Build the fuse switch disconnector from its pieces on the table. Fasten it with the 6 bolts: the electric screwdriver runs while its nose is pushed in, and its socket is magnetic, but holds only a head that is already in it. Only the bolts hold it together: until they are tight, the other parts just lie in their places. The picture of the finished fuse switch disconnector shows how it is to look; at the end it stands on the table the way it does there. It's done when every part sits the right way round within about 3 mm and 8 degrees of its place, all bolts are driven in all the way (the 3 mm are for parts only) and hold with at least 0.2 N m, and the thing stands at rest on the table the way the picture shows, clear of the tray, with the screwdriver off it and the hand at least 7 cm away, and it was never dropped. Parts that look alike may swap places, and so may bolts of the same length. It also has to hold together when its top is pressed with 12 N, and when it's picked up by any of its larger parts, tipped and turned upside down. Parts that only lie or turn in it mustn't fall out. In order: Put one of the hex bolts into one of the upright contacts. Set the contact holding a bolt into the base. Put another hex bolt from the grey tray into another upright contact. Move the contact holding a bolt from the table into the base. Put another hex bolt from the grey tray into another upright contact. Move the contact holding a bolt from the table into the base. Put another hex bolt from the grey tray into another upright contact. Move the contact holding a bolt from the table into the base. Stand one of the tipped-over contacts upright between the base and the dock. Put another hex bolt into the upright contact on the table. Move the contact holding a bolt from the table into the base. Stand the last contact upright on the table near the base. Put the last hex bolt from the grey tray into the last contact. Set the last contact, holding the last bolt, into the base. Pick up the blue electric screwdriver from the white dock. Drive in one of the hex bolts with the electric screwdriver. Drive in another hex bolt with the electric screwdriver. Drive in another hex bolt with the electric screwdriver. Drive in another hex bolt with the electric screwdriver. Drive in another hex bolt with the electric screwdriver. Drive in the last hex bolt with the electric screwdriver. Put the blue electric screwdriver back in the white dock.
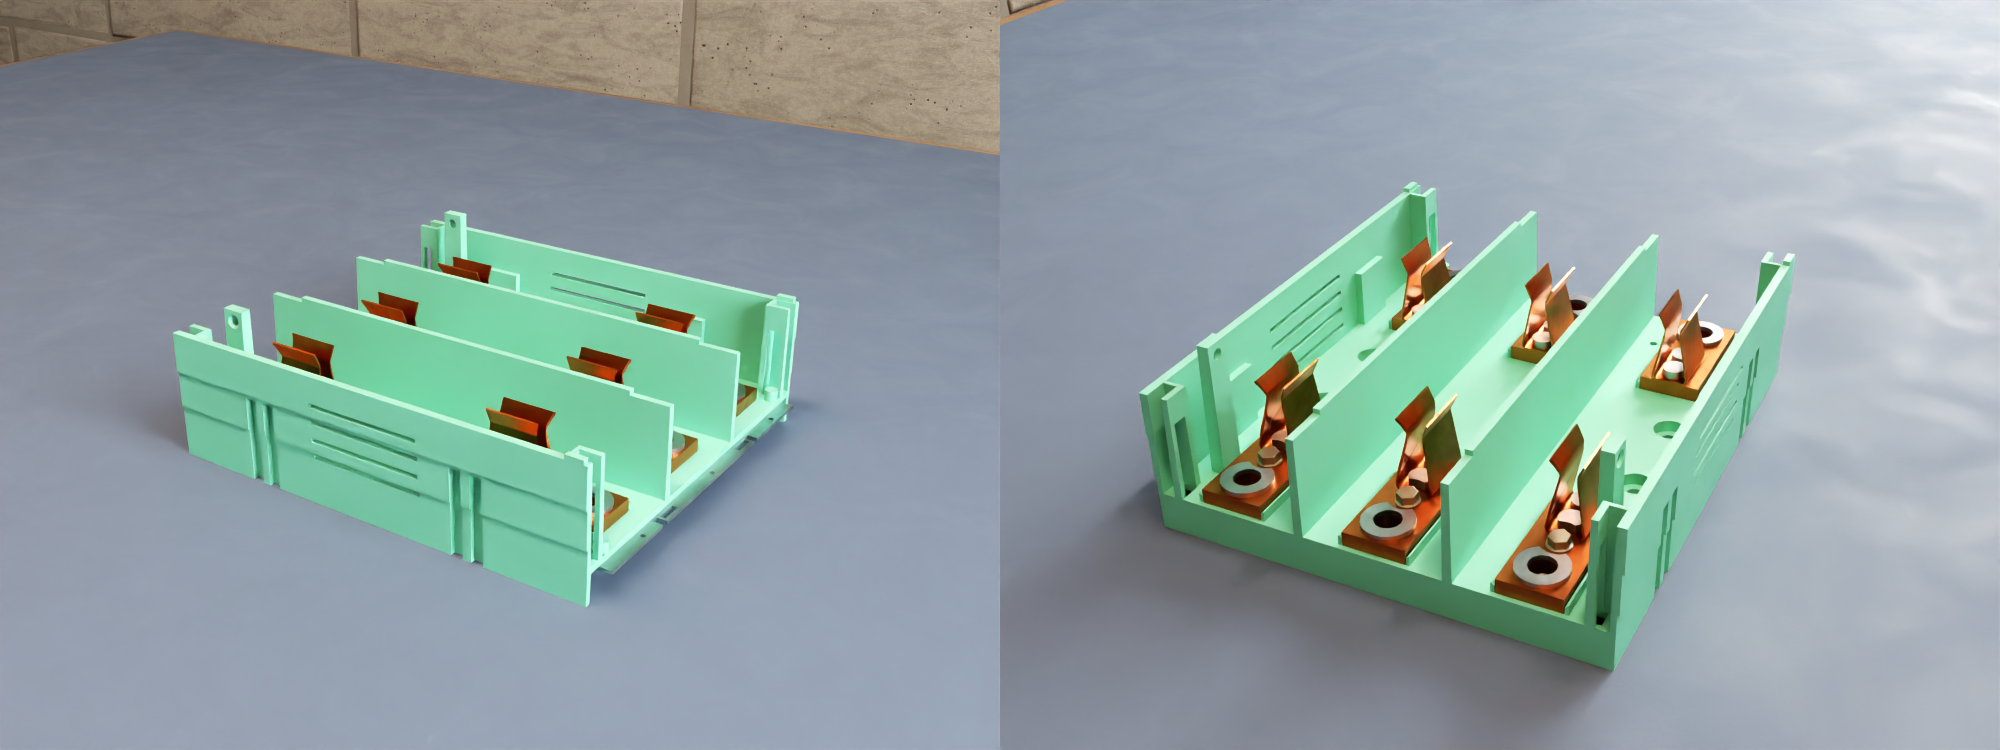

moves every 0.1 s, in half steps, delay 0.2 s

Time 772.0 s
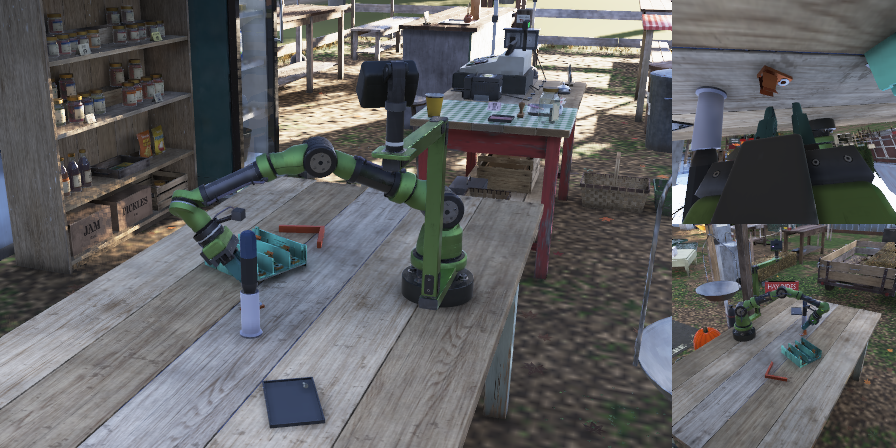C519 R456677659561579499501501600024e494607668

R494498494495452526500
R494498492493452524500
R491500489491454524500
R491502486488454524500
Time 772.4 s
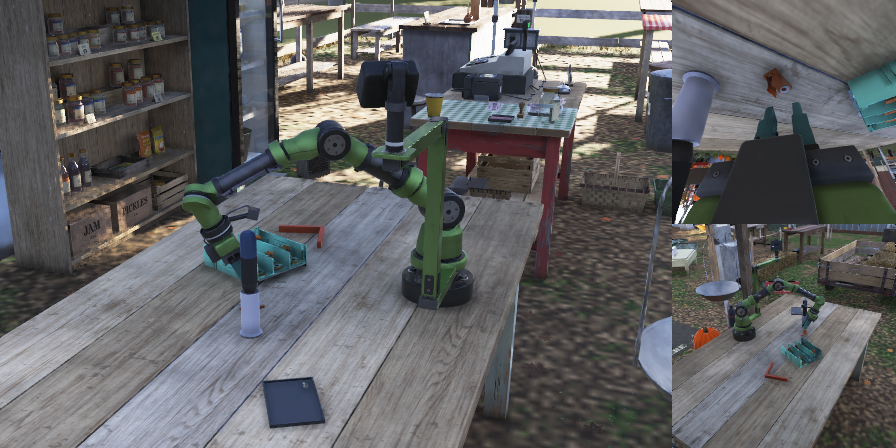C519 R455677657542590515466501594024e501596664

R494506486488460519500
R496512493492474512500
R497518497496486507500
R500516500
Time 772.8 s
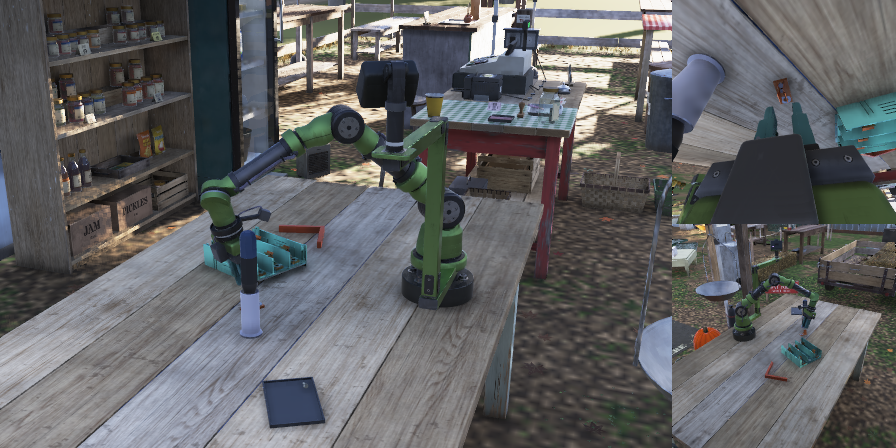C519 R453678655522596517439500579024e507588664

R501512499
hold
R500502500
hold
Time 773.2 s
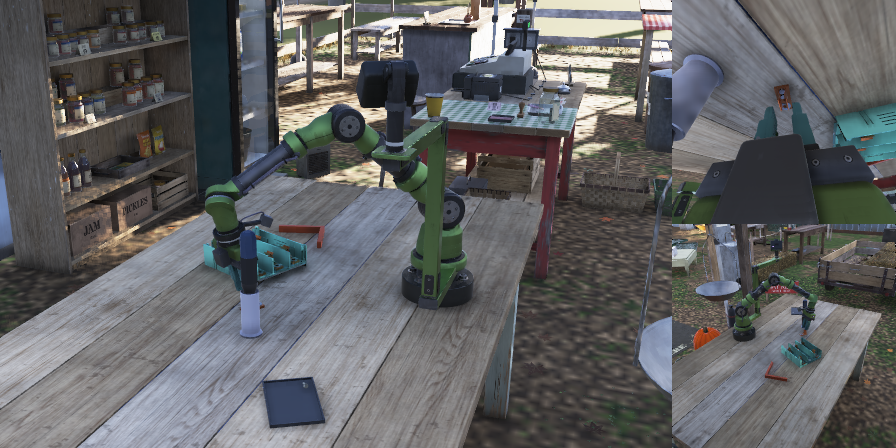C519 R453681655520597517436500577024e508587664

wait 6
R500502500
R500510500
R500518500
R500522500
R500524500
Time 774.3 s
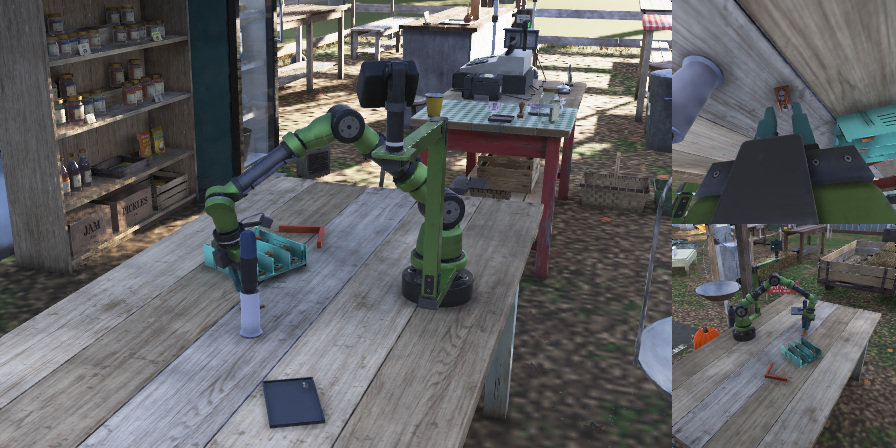C519 R453682655520597517436500577024e507588664

R500524500
R500520500
R500512500
R499506499
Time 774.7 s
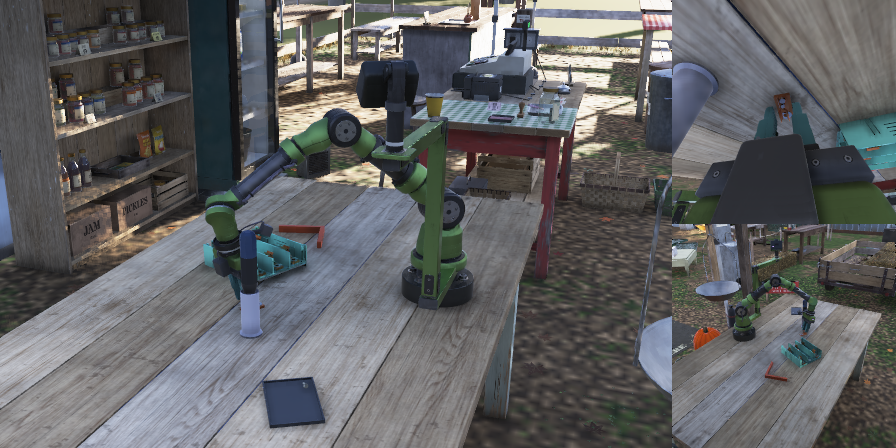C519 R453687655520597517436500577024e505590664

hold
hold
R500500500500500500476
hold
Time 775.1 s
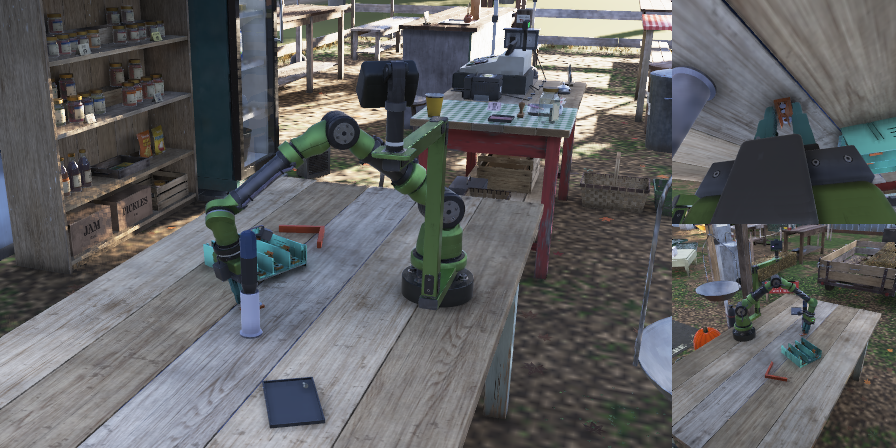C519 R453689655520597517436500577024e505591664

hold
hold
hold
hold
hold
